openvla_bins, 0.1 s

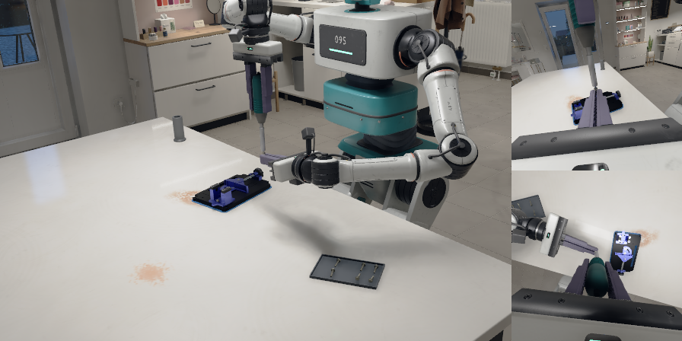R 12 -166 1445, 6 92 39, -73 -23 65, 35. L 28 -31 1492, -50 -13 85, 85 -25 46, 3. Base. Camera 703, -6 -92 -38

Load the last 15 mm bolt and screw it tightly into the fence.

128 129 129 128 128 128 50 128 128 128 128 128 128 0 128 128 128
